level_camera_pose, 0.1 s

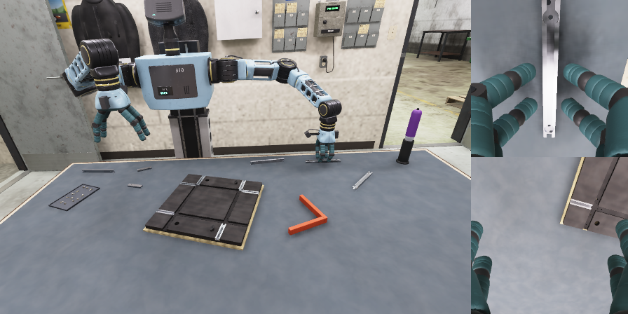R -346 260 675, 0 100 0, 100 0 -1, 112, tips 19 -66 131, 19 66 131, -19 66 131, -19 -66 131. L 362 525 972, -1 100 0, 3 0 100, 23, tips 19 20 131, 19 -20 131, -19 -20 131, -19 20 131. Base. Camera 548, -2 46 89, 100 5 0
R414565419500600500600500499112t500500500i500500500m500500500r500500500 L591631493499600500503500600023t500500500i500500500m500500500r500500500 B500500500

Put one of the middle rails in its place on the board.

L591632493499600500503500600023
